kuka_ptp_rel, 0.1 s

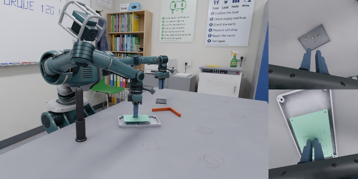R joints 107 18 -116 97 -76 69 38, 443 -47 46, 0 0 -100, 58 -82 0, 7. L joints 103 78 -98 103 -86 94 0, 411 422 109, 0 0 -100, -42 -91 0, 13. Torso joints 265. Base. Camera 856 -839 379, -46 86 -22, 88 48 2

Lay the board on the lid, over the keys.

R: PTP_REL {A1 -0.09, A2 0.03, A3 -0.09, A4 0.11, A5 -0.31, A6 -0.33, A7 0.16}
R: GRIP(0.3)
